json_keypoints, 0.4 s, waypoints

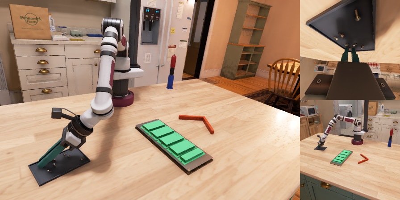R 344 -422 17, -22 -68 -70, 95 -31 0, 10. Camera 863 -447 431, -73 56 -39, 58 81 9
{"arm": {"points": [371.3, -341.0, 101.6, 330.1, -417.5, 17.5, 358.6, -426.9, 17.4]}}

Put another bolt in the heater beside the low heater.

{"arm": {"points": [371.2, -341.0, 101.4, 334.8, -419.0, 17.2, 353.8, -425.2, 17.1]}}
